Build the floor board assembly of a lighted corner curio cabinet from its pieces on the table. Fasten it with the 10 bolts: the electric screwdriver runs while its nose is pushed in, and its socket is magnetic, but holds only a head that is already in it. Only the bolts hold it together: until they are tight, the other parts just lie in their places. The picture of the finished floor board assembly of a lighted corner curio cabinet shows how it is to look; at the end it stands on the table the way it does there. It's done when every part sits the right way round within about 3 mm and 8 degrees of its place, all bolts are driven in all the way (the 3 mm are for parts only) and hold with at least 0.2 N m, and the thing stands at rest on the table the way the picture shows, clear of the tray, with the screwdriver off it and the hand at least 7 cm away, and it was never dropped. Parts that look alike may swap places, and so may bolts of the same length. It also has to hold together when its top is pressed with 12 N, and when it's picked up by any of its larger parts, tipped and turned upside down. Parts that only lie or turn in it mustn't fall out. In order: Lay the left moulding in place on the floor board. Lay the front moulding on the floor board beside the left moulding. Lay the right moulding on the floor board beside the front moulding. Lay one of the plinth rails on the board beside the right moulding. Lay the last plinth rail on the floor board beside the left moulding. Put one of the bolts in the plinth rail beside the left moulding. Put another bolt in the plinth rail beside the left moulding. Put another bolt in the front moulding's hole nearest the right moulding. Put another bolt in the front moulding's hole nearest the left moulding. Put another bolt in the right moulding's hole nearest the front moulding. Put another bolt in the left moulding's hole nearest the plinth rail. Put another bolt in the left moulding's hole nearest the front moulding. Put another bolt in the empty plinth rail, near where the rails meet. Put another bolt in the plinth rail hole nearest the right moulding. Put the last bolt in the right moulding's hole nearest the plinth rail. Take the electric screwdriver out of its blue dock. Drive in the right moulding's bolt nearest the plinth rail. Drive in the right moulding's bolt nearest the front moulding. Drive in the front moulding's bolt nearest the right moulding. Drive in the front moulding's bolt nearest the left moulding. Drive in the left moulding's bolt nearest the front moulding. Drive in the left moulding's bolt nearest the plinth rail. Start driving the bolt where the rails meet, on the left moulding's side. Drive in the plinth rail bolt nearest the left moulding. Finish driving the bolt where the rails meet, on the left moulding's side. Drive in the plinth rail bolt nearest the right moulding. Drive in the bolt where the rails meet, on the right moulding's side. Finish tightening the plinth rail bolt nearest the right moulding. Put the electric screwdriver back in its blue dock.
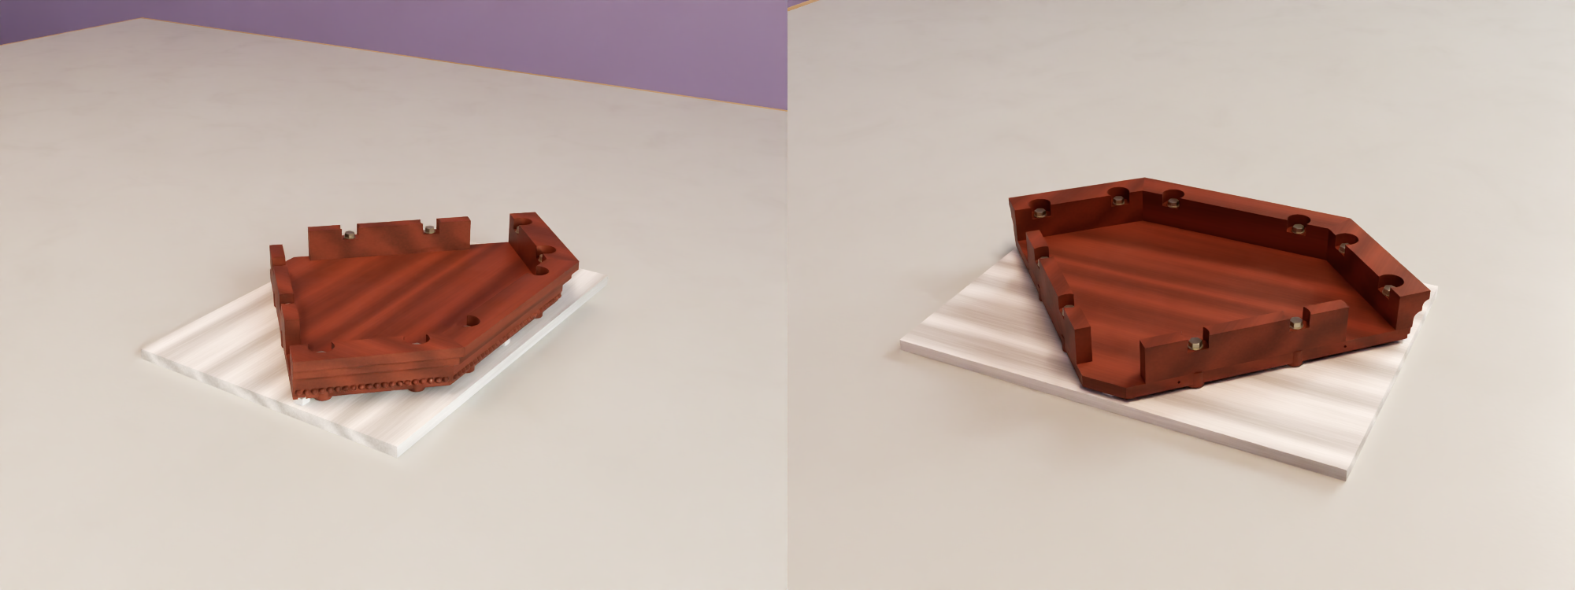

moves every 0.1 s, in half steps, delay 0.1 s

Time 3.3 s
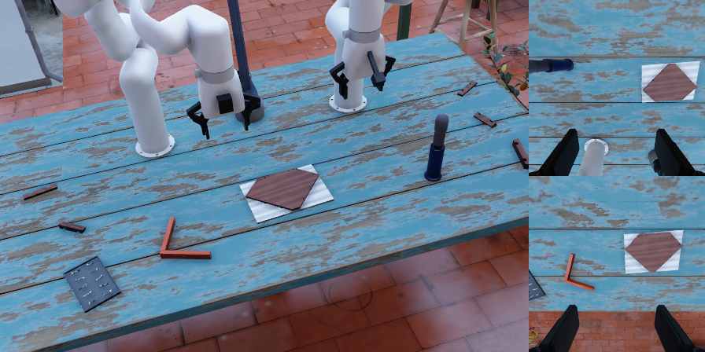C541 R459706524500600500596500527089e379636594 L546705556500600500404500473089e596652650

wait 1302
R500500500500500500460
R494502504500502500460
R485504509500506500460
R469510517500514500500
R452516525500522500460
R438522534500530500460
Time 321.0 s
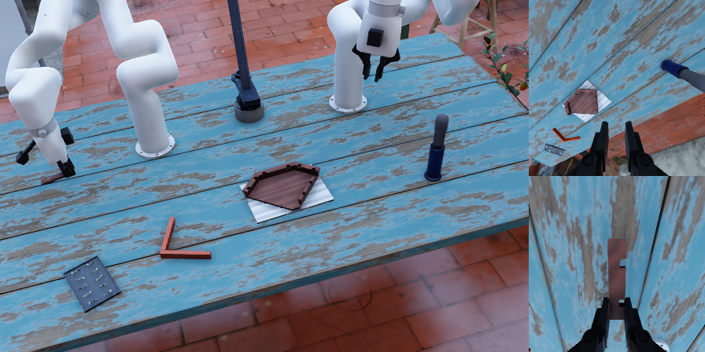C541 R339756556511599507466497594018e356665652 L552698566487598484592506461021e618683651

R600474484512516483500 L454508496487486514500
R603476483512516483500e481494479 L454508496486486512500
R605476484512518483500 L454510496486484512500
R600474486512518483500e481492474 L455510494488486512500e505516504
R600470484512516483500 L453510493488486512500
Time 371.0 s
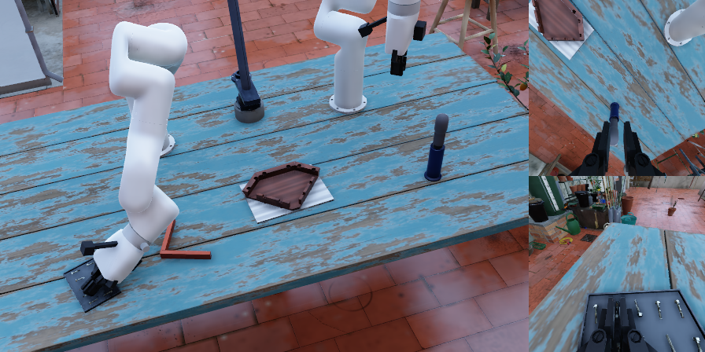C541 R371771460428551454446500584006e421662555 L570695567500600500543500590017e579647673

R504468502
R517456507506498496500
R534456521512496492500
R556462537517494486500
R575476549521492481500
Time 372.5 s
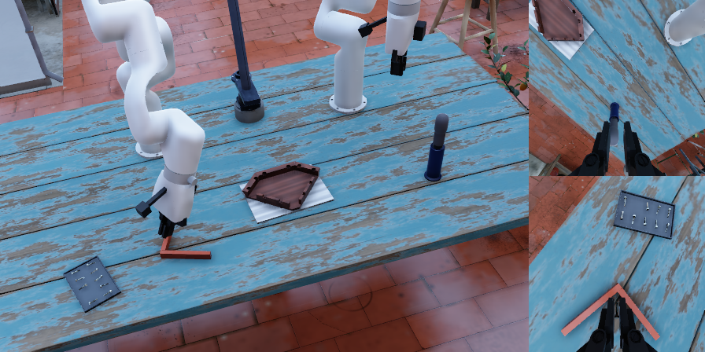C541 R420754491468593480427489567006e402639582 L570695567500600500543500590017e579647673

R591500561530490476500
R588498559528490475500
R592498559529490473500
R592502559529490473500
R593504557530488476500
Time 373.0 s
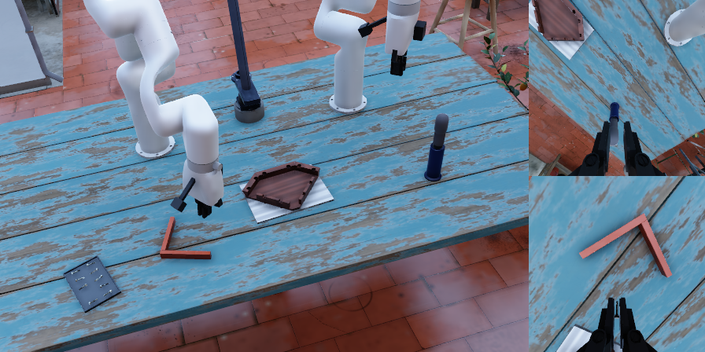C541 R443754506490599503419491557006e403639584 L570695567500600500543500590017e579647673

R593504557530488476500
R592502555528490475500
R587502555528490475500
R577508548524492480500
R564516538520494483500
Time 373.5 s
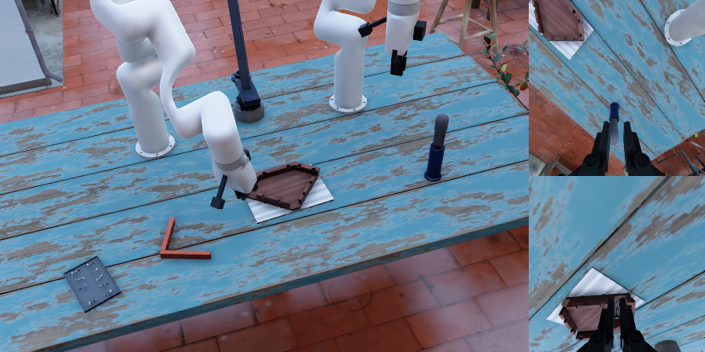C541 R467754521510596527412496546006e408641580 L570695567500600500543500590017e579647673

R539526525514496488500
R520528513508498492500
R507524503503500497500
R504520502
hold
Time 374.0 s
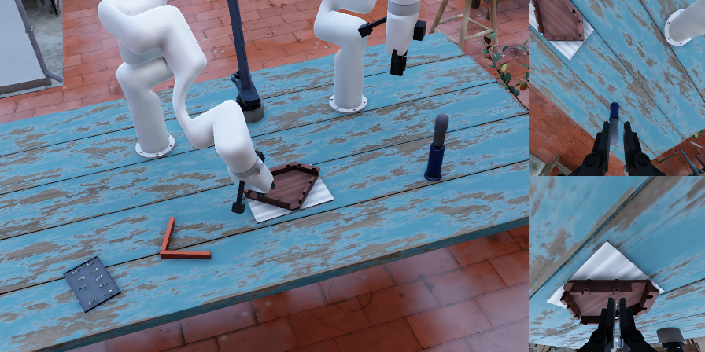C541 R477760527517591538410499543006e412645575 L570695567500600500543500590017e579647673

R499504502
hold
hold
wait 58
R500502500
R500504500
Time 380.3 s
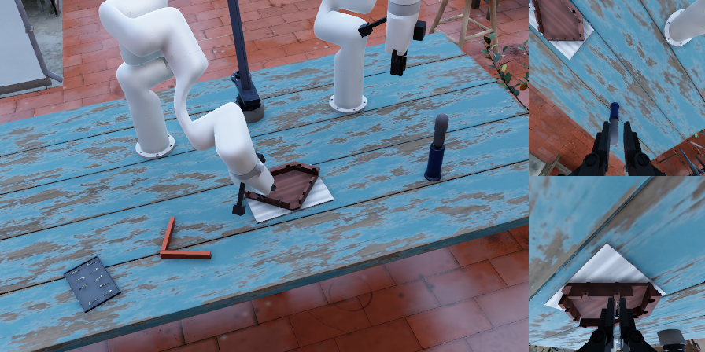C541 R477761527517591538410499543006e413645574 L570695567500600500543500590017e579647673

R500508500
R502508501
R502510501
R500508500
R500508500
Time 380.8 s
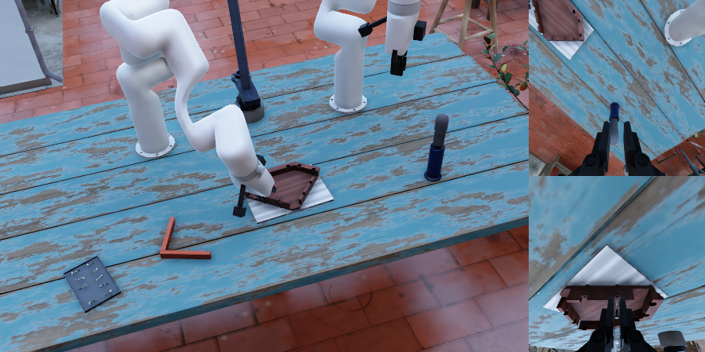C541 R477763527517591538410499543006e413646573 L570695567500600500543500590017e579647673

R500506500
R500506500
hold
R500504500
R500504500
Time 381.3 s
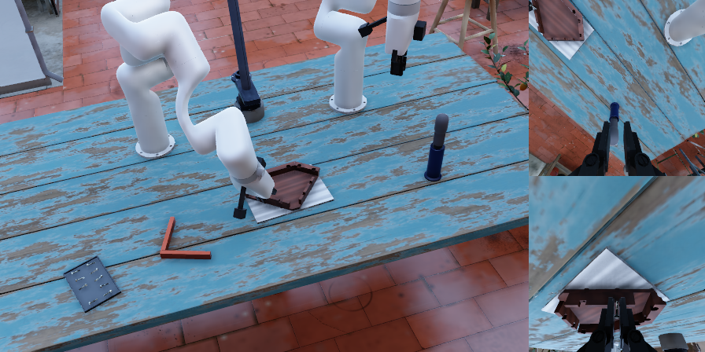C541 R477764527517591538410499543006e414646573 L570695567500600500543500590017e579647673

R500506500
R500506500
R500506500
R500506500
hold
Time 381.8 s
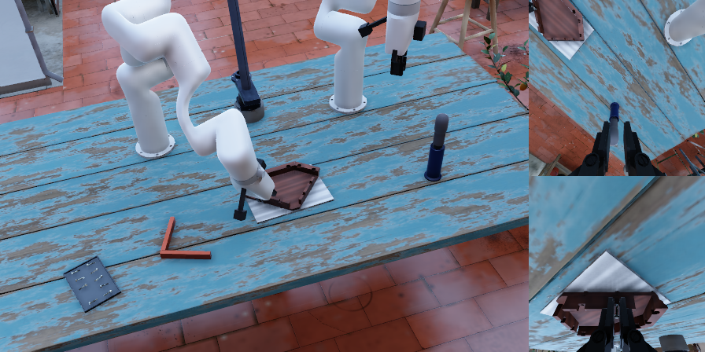C541 R477766527517591538410499543006e414646572 L570695567500600500543500590017e579647673

hold
hold
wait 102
R500500500500500500514
R500500500500500500506
hold
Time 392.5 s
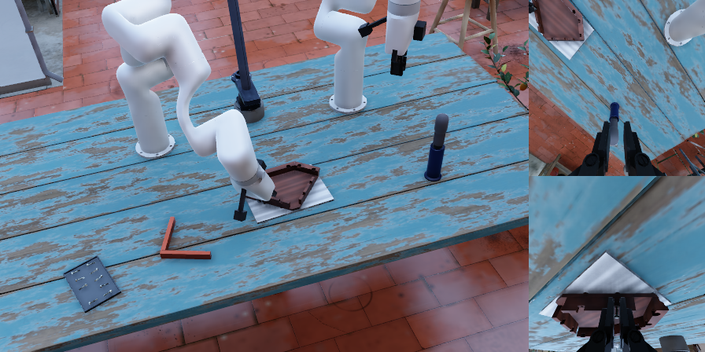C541 R477766527517591538410499543006e415647572 L570695567500600500543500590017e579647673

hold
hold
R498498499
R499496497
R497488497
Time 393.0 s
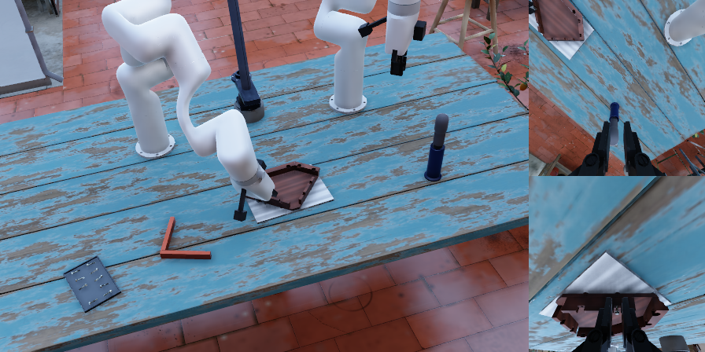C541 R477766527517591538410499543012e414647572 L570695567500600500543500590017e579647673

R498476495
R489464489497502503500
R479458482493502506500
R462464473488504512500
R447480462482506516500
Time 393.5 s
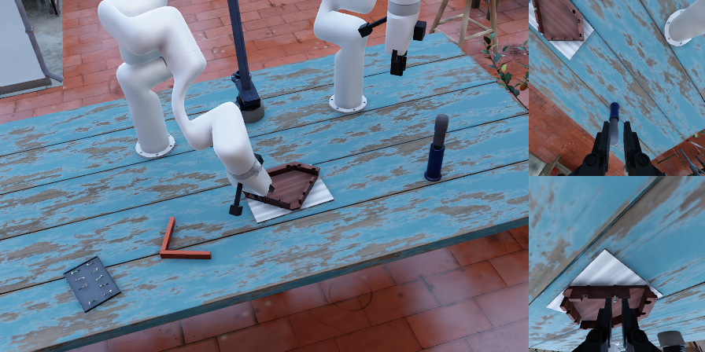C541 R474759525516592535410499544012e412644575 L570695567500600500543500590017e579647673

R431494453476510520500
R423500445473510521500
R420504444473510523500
R417504440470510524500
R419502439470510524500
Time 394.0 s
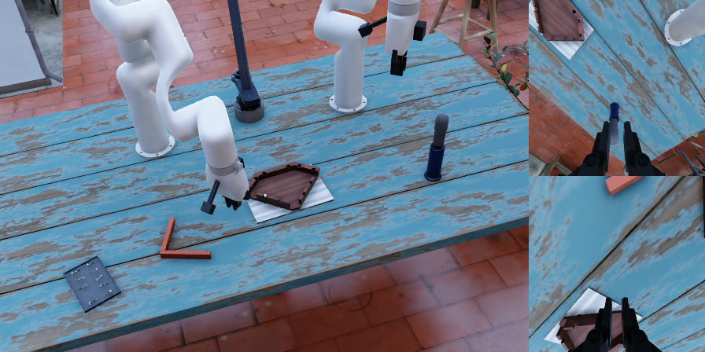C541 R456757512501599515415493552012e407641580 L570695567500600500543500590017e579647673

R420504442470510524500
R420504444472510525500
R422500443469510526500
R420498442470510524500
R420498442470508524500
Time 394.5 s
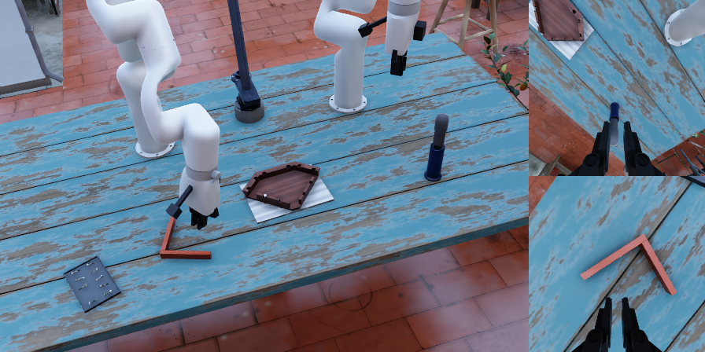C541 R435757497479597490422490562012e405640581 L570695567500600500543500590017e579647673

R417500440470510524500
R421504445472510525500
R420506444472510525500
R421504440470510524500e531516478
R419506439469510526500
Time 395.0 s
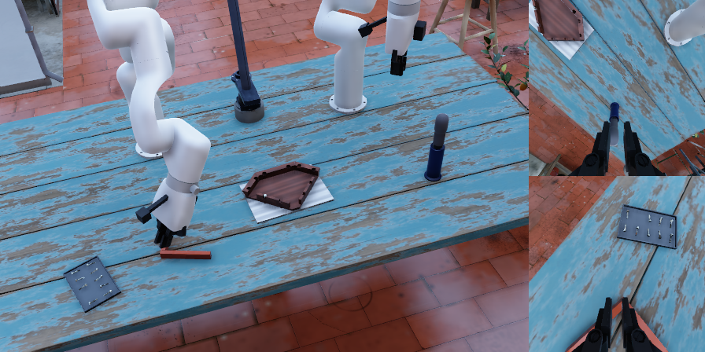C541 R416757484460587471429491570012e407642578 L570695567500600500543500590017e579647673

R419508441469510526500
R421510440470508524500
R427512443471508522500
R437514449473508521500
R446520459479508519500
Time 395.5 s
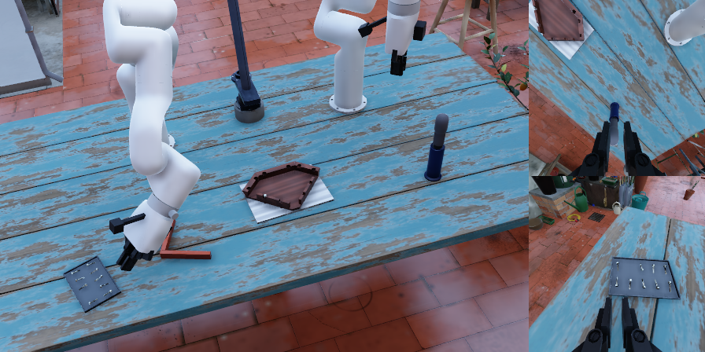C541 R393759467438564454438497579012e417650569 L570695567500600500543500590017e579647673

R459526469483506514500
R478532484491502507500
R492530494497500503500
R497520497
R500512500
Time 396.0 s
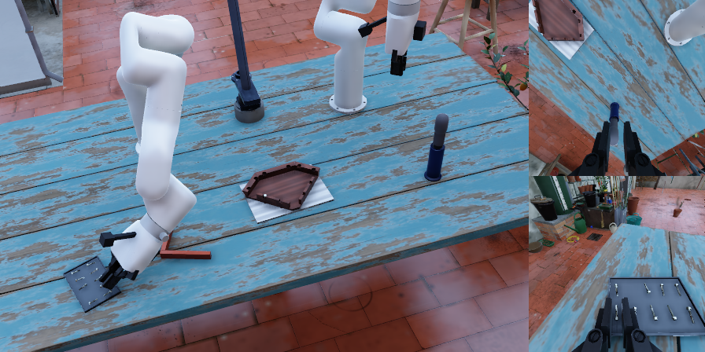C541 R383766460430551450442500582012e426660561 L570695567500600500543500590017e579647673

hold
hold
hold
hold
hold
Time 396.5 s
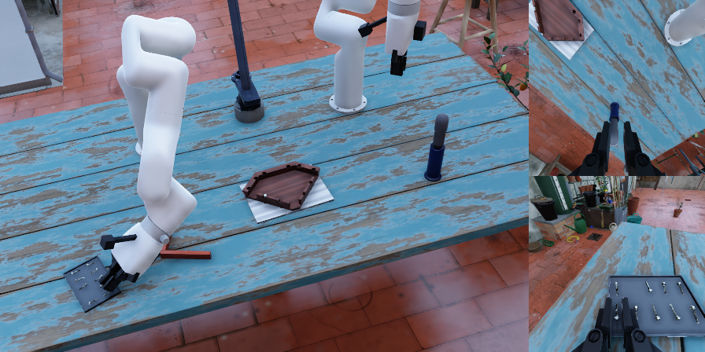C541 R383767460430551450442500581012e426661560 L570695567500600500543500590017e579647673

hold
hold
hold
hold
hold
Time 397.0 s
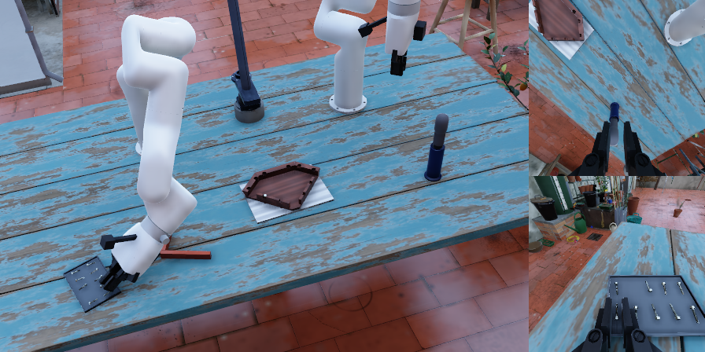C541 R383767460430551450442500581012e426661560 L570695567500600500543500590017e579647673

hold
hold
hold
hold
hold
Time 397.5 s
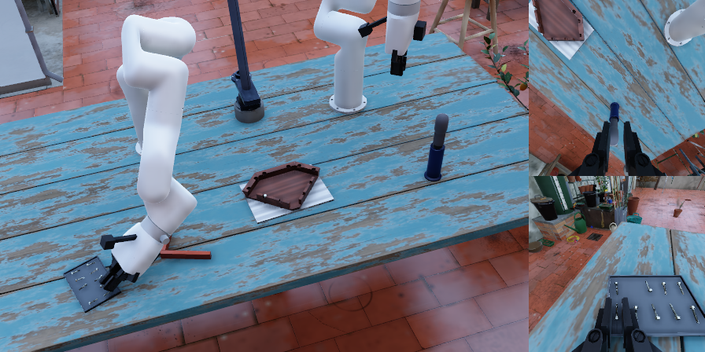C541 R383767460430551450442500581012e426661560 L570695567500600500543500590017e579647673

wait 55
R500502500496500498500
R500504500493498495500
R497508501490498493500
R496508500488498493500
R497510501492498494500
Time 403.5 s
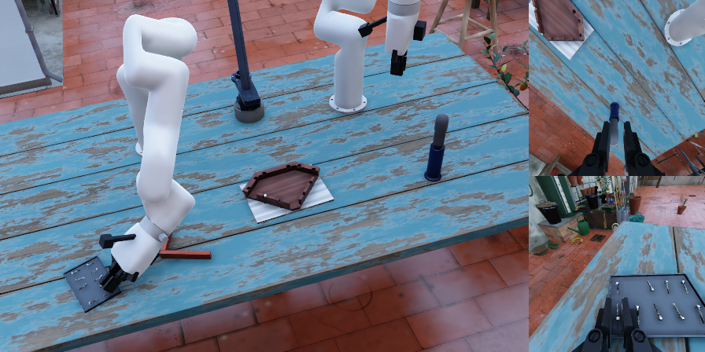C541 R383768460432551447441507581012e427661561 L570695567500600500543500590017e579647673

R500506500495498496497
R502506501
R499504502500496500500
R497502501500492500500
R497500503500490500500
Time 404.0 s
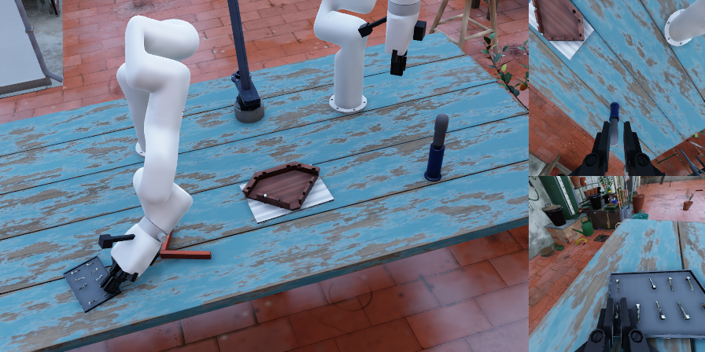C541 R383770461435551443439510579008e428662560 L570695567500600500543500590017e579647673

R496500505500488500500
R496500505500488500500
R496498505500490500500
R498500504502490501500
R500502500505494504500
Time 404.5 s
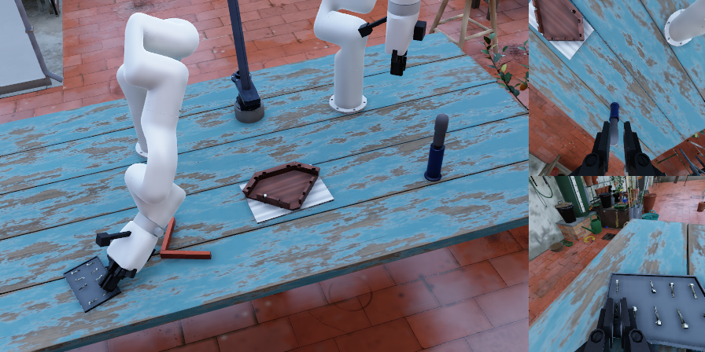C541 R382770462441551437432511572008e428661561 L570695567500600500543500590017e579647673

R498502499508498508500
R500502496509500508500
R501504498509500508500
R501504498506500507500e509508499
hold
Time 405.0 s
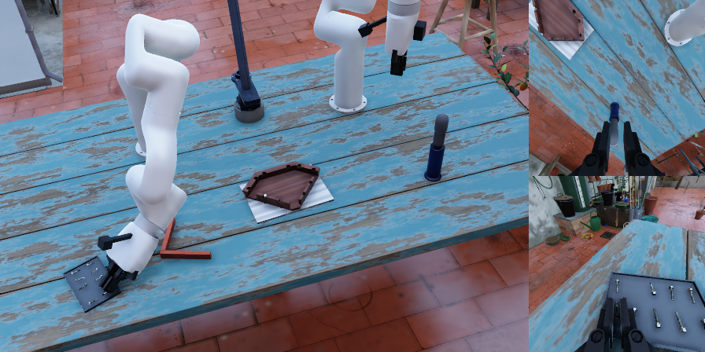C541 R382771461439551440430501571008e428662561 L570695567500600500543500590017e579647673

R501502498
R500504500
R502506501
R500500500
hold
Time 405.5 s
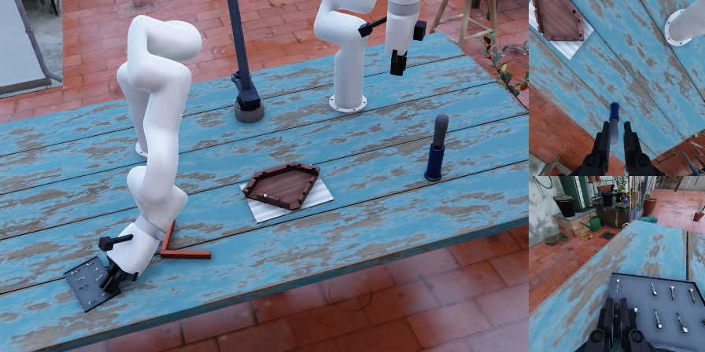C541 R382771461438551440430500571009e429663561 L570695567500600500543500590017e579647673

hold
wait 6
R501500503500500500491
hold
hold
hold
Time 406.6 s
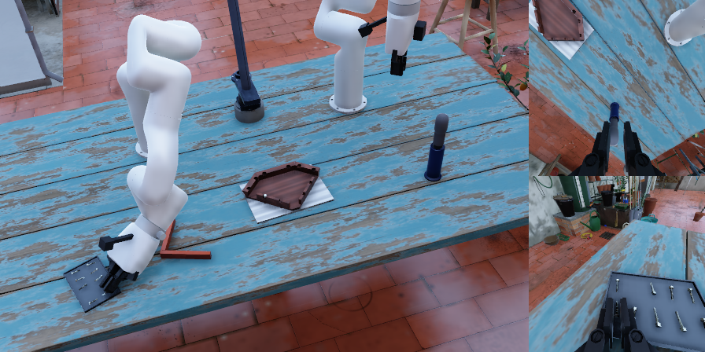C541 R382771461439551440430500571007e429663561 L570695567500600500543500590017e579647673

hold
hold
hold
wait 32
R500496500
R502488501
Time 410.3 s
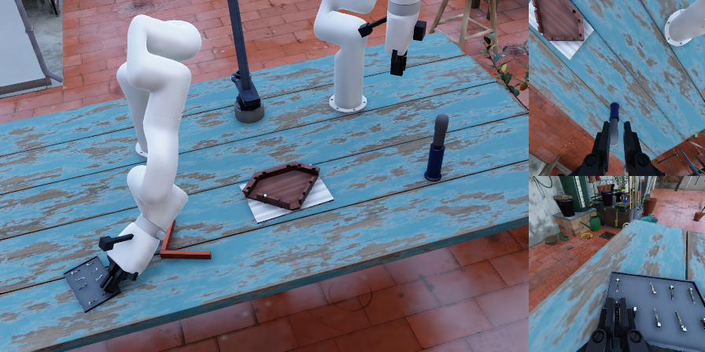C541 R382771461439551440430500571006e429663561 L570695567500600500543500590017e579647673

R502474501
R509464504503500497500
R521458511509498495500
R541460522515496491500
R562466533521494487500
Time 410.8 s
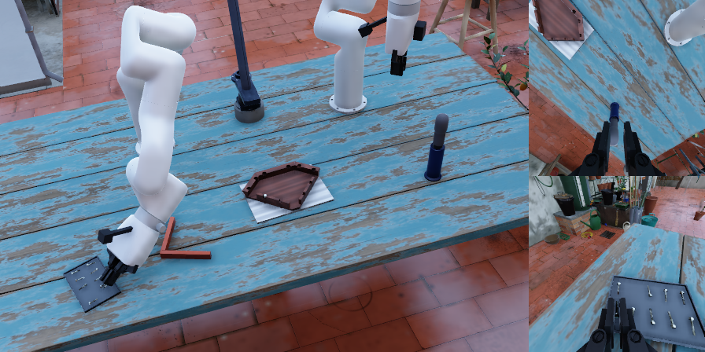C541 R384765462439553440430500571006e426657565 L570695567500600500543500590017e579647673

R575474543525494482500
R584482549528492481500
R586482552530492480500
R593486553531492478500
R594488551531492478500
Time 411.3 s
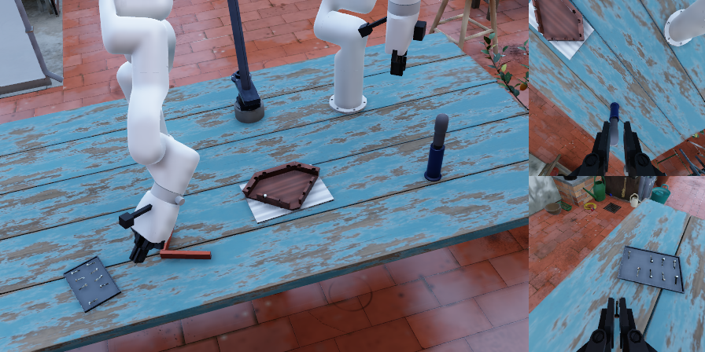C541 R402758472451572450425496566006e412644576 L570695567500600500543500590017e579647673

R593490553533492479500
R589490551530492480500
R592492550530492480500
R593496553530492480500
R591498552531492478500
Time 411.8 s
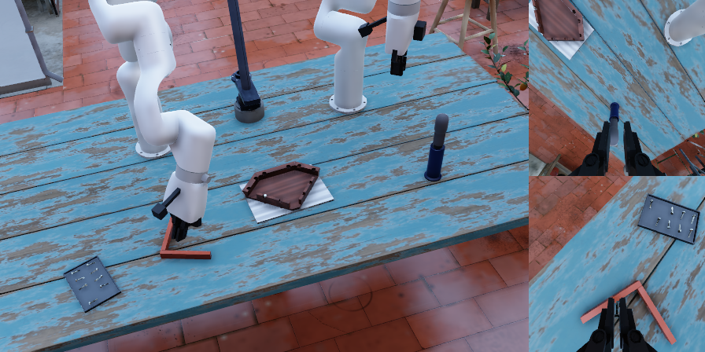C541 R429754487472592472419493558006e406640582 L570695567500600500543500590017e579647673

R588500553531492478500
R589500551531492478500
R591502552530492480500
R586502552530492480500
R588502553532492481500
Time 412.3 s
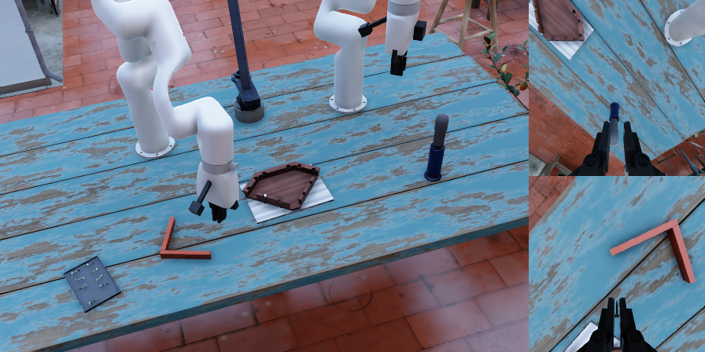C541 R453754501491600496413494549006e408641581 L570695567500600500543500590017e579647673

R591500552533492479500
R587500550531492478500
R588500549531492478500
R582504546528492481500
R569514538524494484500
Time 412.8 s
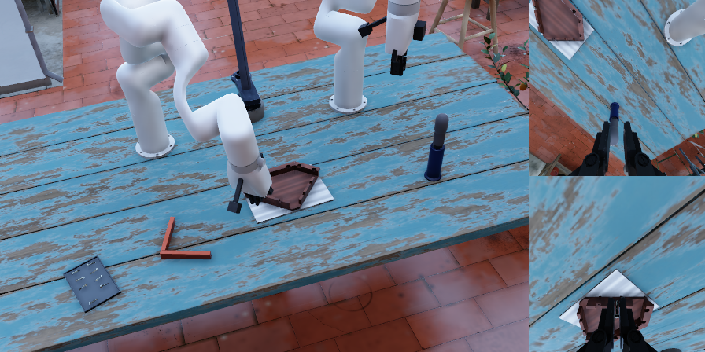C541 R476754515509597523409499541006e414645576 L570695567500600500543500590017e579647673

R549522528518496488500
R528530516511498494500
R513528506505500498500
R504522500
R501514498
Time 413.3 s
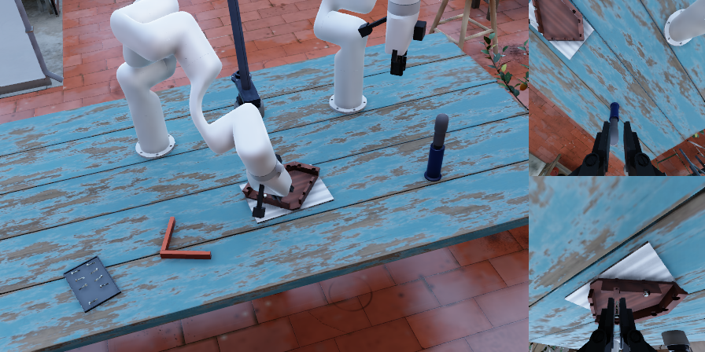C541 R488758522516592537407501537006e419650570 L570695567500600500543500590017e579647673

hold
R498502499
hold
hold
hold
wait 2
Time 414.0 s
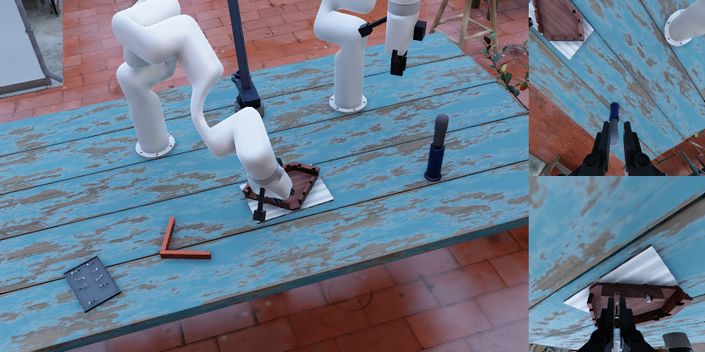C541 R488761522516591537407501537006e420650570 L570695567500600500543500590017e579647673

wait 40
R500502500
R502506501
R499510502
R500510500
R500508500
R500508500
